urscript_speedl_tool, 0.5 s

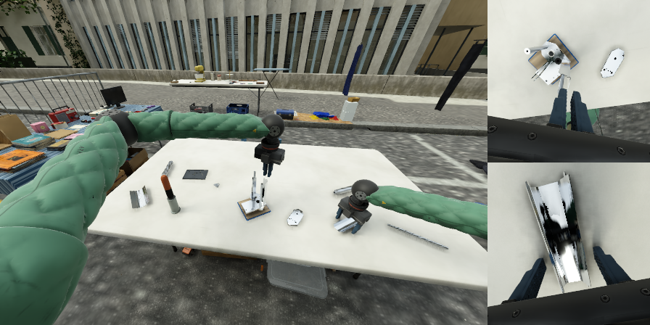R 469 655 461, 0 100 0, 41 0 -91, 74. L 100 429 550, 0 100 -1, 86 0 -50, 8. Base. Camera 673, 0 56 83, 100 0 0

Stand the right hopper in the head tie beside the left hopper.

speedl(in_tool([0.000, 0.000, 0.004, 0.00, 0.00, 0.00]), a=5) # right
rq_move(176) # right
speedl(in_tool([0.000, 0.000, 0.000, 0.00, 0.00, 0.00]), a=5) # left
rq_move(234) # left
set_base([0.000, 0.000, 0.000])
